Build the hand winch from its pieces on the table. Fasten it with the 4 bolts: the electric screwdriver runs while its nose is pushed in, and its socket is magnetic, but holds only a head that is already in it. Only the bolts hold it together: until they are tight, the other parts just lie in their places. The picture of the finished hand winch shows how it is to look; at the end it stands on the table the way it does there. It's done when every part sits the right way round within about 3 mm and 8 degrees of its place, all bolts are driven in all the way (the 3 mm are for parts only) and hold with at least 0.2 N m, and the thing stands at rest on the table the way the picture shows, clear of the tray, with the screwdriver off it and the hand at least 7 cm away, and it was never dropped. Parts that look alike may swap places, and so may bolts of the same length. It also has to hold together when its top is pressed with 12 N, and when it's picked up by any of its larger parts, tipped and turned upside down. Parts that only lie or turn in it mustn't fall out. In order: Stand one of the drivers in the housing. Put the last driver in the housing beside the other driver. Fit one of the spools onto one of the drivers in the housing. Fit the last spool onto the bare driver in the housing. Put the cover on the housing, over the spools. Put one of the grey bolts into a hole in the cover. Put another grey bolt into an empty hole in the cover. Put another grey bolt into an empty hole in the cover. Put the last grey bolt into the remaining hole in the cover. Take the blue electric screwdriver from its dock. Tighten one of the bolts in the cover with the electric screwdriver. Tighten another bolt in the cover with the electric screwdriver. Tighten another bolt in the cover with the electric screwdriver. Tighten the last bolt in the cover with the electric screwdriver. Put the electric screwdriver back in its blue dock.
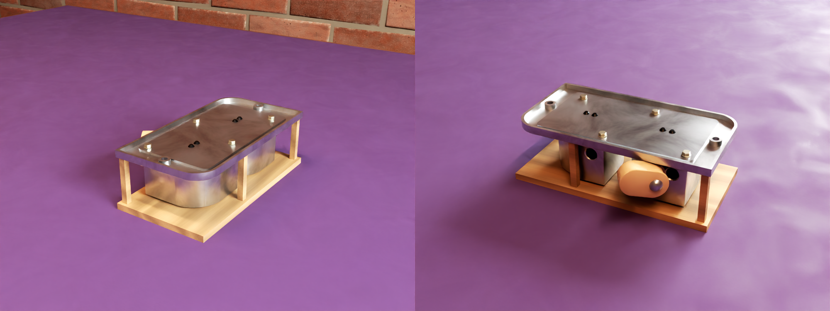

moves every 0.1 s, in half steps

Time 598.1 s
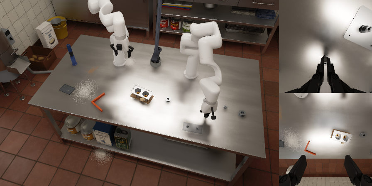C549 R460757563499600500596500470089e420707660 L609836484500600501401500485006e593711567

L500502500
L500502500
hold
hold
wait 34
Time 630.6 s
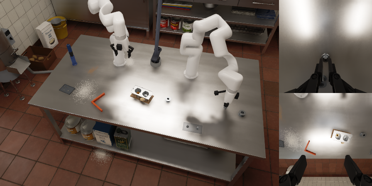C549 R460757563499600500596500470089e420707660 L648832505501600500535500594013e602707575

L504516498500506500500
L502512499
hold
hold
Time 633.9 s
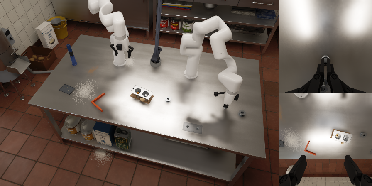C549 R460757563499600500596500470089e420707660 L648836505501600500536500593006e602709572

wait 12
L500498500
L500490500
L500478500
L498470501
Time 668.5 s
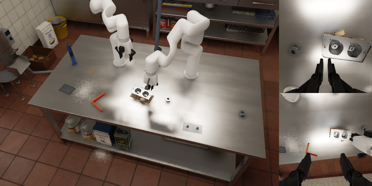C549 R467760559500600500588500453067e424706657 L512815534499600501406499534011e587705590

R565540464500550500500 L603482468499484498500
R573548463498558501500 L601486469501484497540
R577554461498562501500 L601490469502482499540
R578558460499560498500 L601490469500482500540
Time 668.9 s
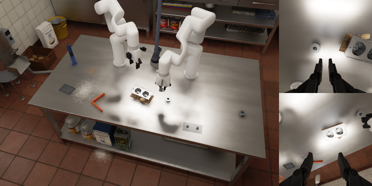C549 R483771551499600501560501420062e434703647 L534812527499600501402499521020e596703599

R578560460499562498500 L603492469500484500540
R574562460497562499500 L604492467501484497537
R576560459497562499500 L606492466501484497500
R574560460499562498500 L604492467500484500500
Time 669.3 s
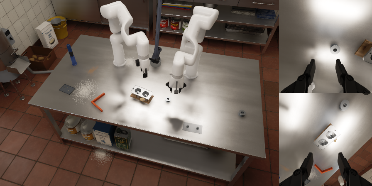C549 R499784542499600501518501402062e446704635 L557810520499600501400499509056e601704606

R575560462499562498500 L604496467500484500500
R575562457497562499500 L605496469499482498500
R576566459497562499500 L607500468501482497500
R573564458497562499500 L608502465501484497500
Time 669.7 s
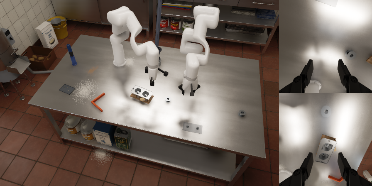C549 R515798534500600501471501404062e459709623 L580810513500600501400500497062e603704609

R572562456497564499500e567544452 L608504465500484500500
R571562459500562500500 L603504465500484500500
R572564461499562498500 L606506466499482498500
R568568463497562499500 L602508466499484498500
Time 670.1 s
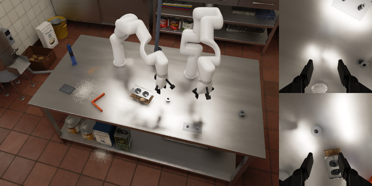C549 R530811525500600501431501428062e473720612 L603811506499600501401499484062e603703604

R567566464497558499500 L602508466499484498500
R562566468498556501500 L603510468500484500500
R549560473498548501500 L602508466500482500500
R541556479499538498500 L604510467499482498500
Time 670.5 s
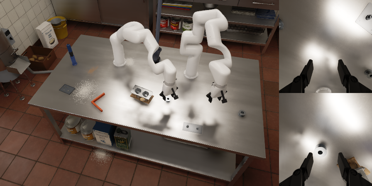C549 R543825519500600501409500460062e484735604 L625813499499600501404499472062e603704594

R530546484499528498500 L603512465499484498500
R519534488497518499500 L604514467499484498500
R511518495497508499500 L597516466500484500500
L603520465500482500500
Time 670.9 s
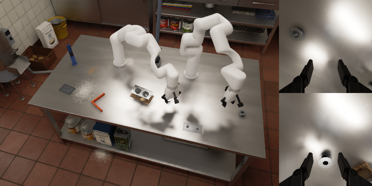C549 R547832517500600500404500471062e488742601 L648816492499600501408500460062e604706579

L598524468499484498500
L598528468499484498500
L595532471498484501500
L594538472498484501500
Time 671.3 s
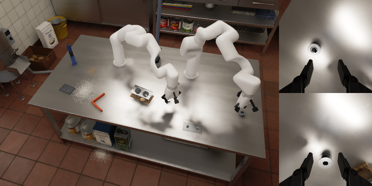C549 R547832517501600500404500471062e488742602 L669823485499600501414499449062e608714563

L578542476499486498500
L557540480499490498500
L542536485499492498500
L529530492
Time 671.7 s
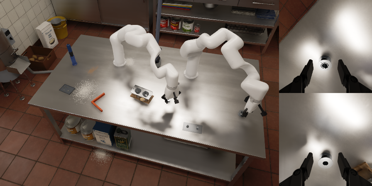C549 R546832517500600500404500471062e488742602 L681831482499600502418500443062e615723552

L508518494498498501500
L504506498
hold
hold
hold
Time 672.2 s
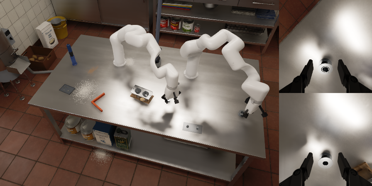C549 R546832517500600500404500471062e488742602 L682832481499600501418499443062e616724551

hold
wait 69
R500500500500502500496
R497500511500500500500
R492500524
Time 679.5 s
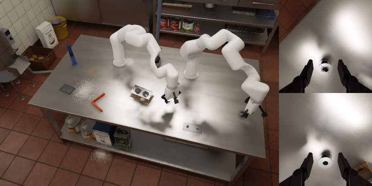C549 R546832518500600500404500471062e487741602 L682832481499600501418500443062e616724551

R491502534500496500506
R489506535
R490510532500498500500
R492512529500498500500
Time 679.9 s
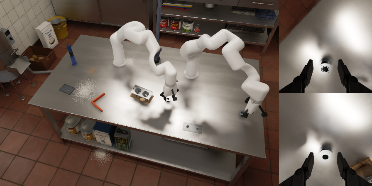C549 R544833525501600500405500469058e486735607 L682832481499600501418499443062e616724551

R492514520
R497518511502498499500e505500506
R498516505
R500510500500500500500
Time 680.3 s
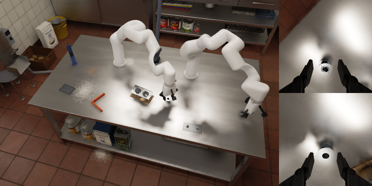C549 R543836528501600501405501468058e487734608 L682832481499600501418499443062e616724551

R499506498
hold
hold
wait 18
R500500500500500500472
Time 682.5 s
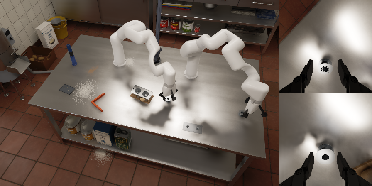C549 R543837527501600500405501468058e487734608 L682832481499600501418500443062e616724551

hold
hold
hold
hold
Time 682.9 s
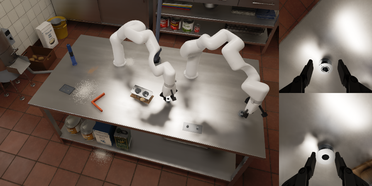C549 R543837527501600500405501468049e487734608 L682832481499600501418500443062e616724551

hold
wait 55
R500494500
R500486500
R502474499
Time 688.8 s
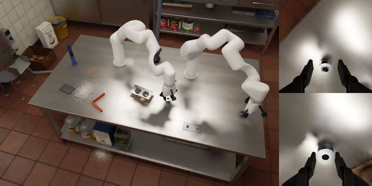C549 R543836528501600500405501468048e487734608 L682832481499600501418500443062e616724551

R502468499500498500500
R496460502500492500500
R490452503500486500500
R479448504500474500500
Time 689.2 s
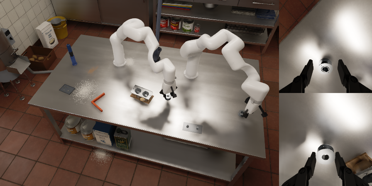C549 R542827528501600500407501463048e484730610 L682832481499600501418500443062e616724551

R468448507501462502500
R454450508501452502500
R447454511502444499500
R439460513502438499500
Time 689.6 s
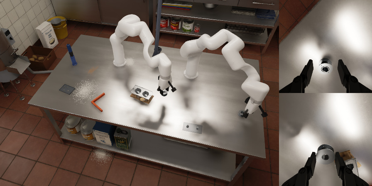C549 R533817530501600500425501433048e476721613 L682832481499600501418499443062e616724551

R433464514500434500500
R429472516501434502500
R427480515501434502500
R425492516503434501500
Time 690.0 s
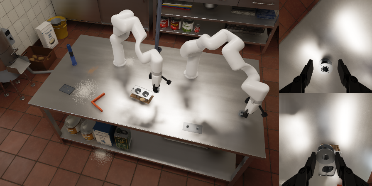C549 R518811533500600500467500406048e465713618 L682832481499600501418500443062e616724551

R430502513502436499500
R435518513500440500500
R442528510500446500500
R459532508501458502500
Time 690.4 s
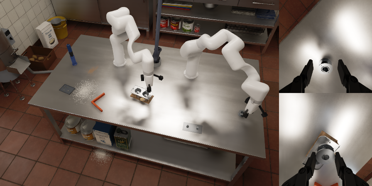C549 R504814536500600501511501401048e458710621 L682832481499600501418500443062e616724551

R471532504500470500500
R483528502500482500500
R489526501500490500500
R498514501
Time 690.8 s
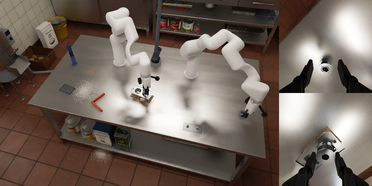C549 R499820536499600501527501404048e457710620 L682832481499600501418500443062e616724551

R497506499
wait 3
R500498500
hold
hold
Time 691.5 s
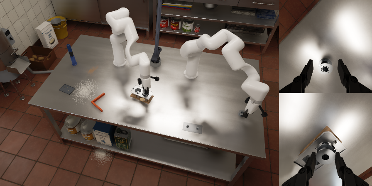C549 R499821536499600501527501404048e457710620 L682832481499600501418500443062e616724551

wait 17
R500500500
R500502500
R500506500
R500510500e511504499
R500510500
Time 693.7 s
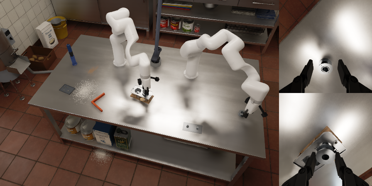C549 R499822536499600501527501404048e458711620 L682832481499600501418500443062e616724551

R500508500
R499508498500502500500
R500510500
R500508500
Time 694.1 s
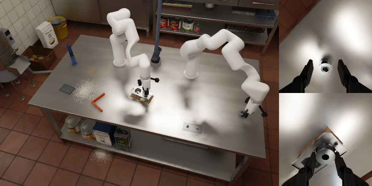C549 R499824536499600501526501404048e459711619 L682832481499600501418500443062e616724551

R499508498
R497510499501500497500
R497510499502500495500
R499506498501500493500
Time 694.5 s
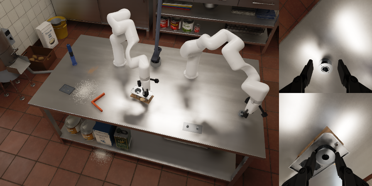C549 R499826536501600501526501404048e459712618 L682832481499600501418500443062e616724551

R497508499503500492500
R496506500503500492500
R496506500503500492500
R497504499
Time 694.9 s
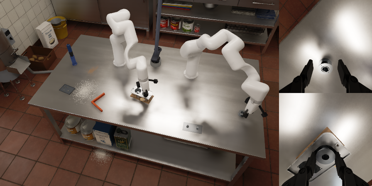C549 R498828536507600503527501404048e459712617 L682832481499600501418500443062e616724551

R499502498501500497500
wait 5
R498500501
hold
R500502500
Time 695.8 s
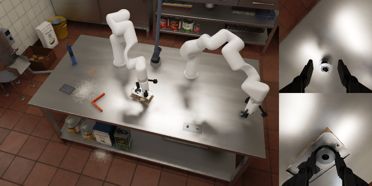C549 R498828536508600504527501404048e458712617 L682832481499600501418500443062e616724551

R500502500
R500502500
R501502502
R503502501
R503504501
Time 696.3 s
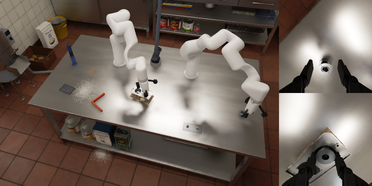C549 R498829536508600504526501404048e459712616 L682832481499600501418500443062e616724551

hold
R504502500498500501500
R505502502498500505500
R506502504497500508500
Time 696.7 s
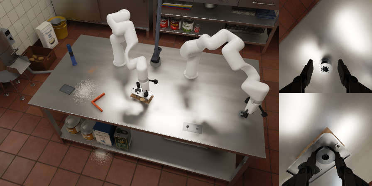C549 R498829536505600503526502404048e459712616 L682832481499600501418500443062e616724551

R505502502497500511500
R502500499497500511500
R502498499498500505500
R499500498
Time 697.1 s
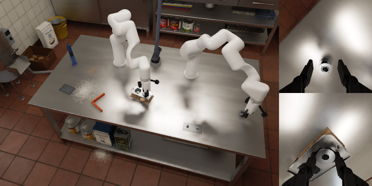C549 R499829536500600501526501403048e461712617 L682832481499600501418500443062e616724551

hold
R500502500
hold
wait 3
Re469500482
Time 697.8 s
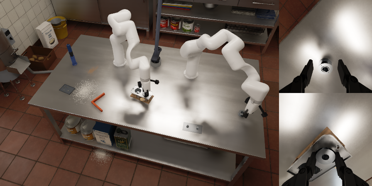C549 R499829536500600501526501403048e461712617 L682832481499600501418499443062e616724551

R500500500500500500514
R500502500500500500507
hold
hold
